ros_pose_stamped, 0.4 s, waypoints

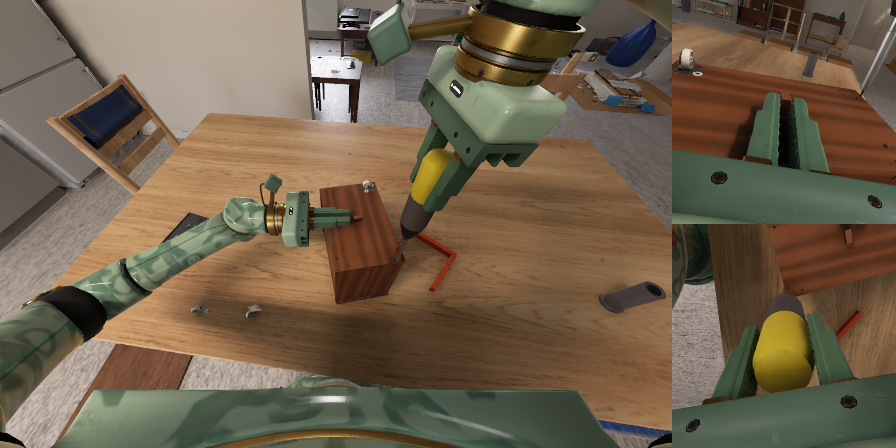R 347 -109 376, -1 9 -100, 99 13 0, 37. L 441 -17 194, 4 -100 -2, -100 -4 0, 9. Base. Head 0 54. Camera 155 0 564, 59 0 -81, 0 -100 0
right_pose: {position: {x: 0.3471, y: -0.1090, z: 0.3758}, orientation: {x: -0.658, y: -0.751, z: -0.029, w: 0.035}}
right_gripper: {position: 0.0372}
left_pose: {position: {x: 0.4414, y: -0.0166, z: 0.1939}, orientation: {x: 0.515, y: -0.494, z: 0.505, w: 0.485}}
left_gripper: {position: 0.0090}
base: {forward: 0.0000, left: 0.0000, turn_left: 0.000}
head: {pan: 0.000, tilt: 0.941}

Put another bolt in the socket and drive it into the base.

right_pose: {position: {x: 0.3471, y: -0.1090, z: 0.3691}, orientation: {x: -0.658, y: -0.751, z: -0.030, w: 0.035}}
right_gripper: {position: 0.0000}
left_pose: {position: {x: 0.4416, y: -0.0167, z: 0.1932}, orientation: {x: 0.517, y: -0.495, z: 0.504, w: 0.484}}
left_gripper: {position: 0.0096}
base: {forward: 0.0001, left: 0.0000, turn_left: 0.000}
head: {pan: 0.000, tilt: 0.939}
